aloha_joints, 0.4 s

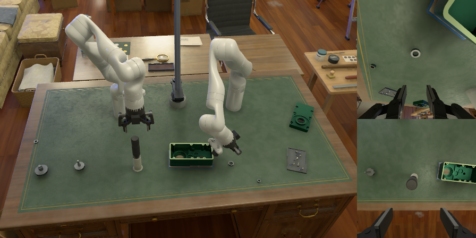R joints -27 30 -64 82 27 85 143, 487 -240 318, 0 0 -100, 0 100 0, 85. L joints 38 47 16 84 10 76 39, 475 223 116, -21 50 -84, -92 -39 0, 40. Camera 1457 -208 1349, -70 10 -71, 12 99 2
[0.659, 0.819, 0.286, 1.462, 0.181, 1.319, 0.673, 0.46, -0.472, 0.526, -1.125, 1.427, 0.473, 1.479, 2.502, 1.00]

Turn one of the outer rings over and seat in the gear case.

[0.644, 0.957, 0.290, 1.353, 0.120, 1.357, 0.581, 0.46, -0.473, 0.526, -1.125, 1.427, 0.472, 1.479, 2.502, 1.00]
